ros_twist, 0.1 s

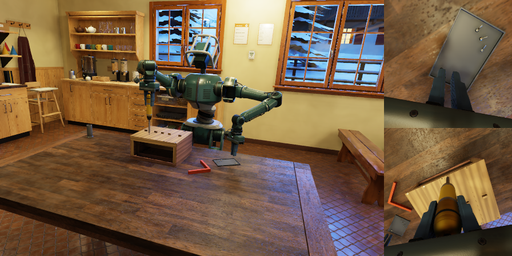R 567 -152 1117, 0 0 -100, -21 -98 0, 31. L 377 321 827, 8 -3 -100, -69 -72 -4, 10. Base. Camera 1799 502 1369, -92 -29 -27, -32 95 5

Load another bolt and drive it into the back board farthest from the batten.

right_twist: {linear: {x: -0.003, y: 0.000, z: 0.003}, angular: {x: 0.00, y: 0.00, z: 0.00}}
right_gripper: {position: 0.000}
left_twist: {linear: {x: -0.014, y: 0.046, z: -0.072}, angular: {x: 0.16, y: -0.06, z: 0.24}}
left_gripper: {position: 0.015}
cmd_vel: {linear: {x: 0.000, y: 0.000}, angular: {z: 0.00}}
